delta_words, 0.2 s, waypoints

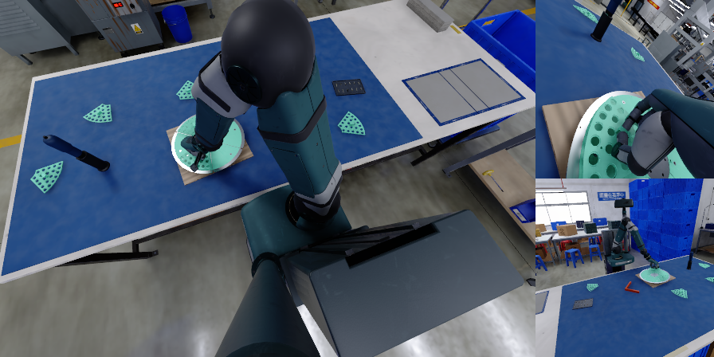R -280 633 341, -6 100 -1, -83 -5 56, 0, tips 19 38 106, 19 56 107, 7 45 63. Base. Camera 676, 0 93 36, 100 0 0

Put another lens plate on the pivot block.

R down 3 near 1 tipaway 0t500503499i501496498m500500500
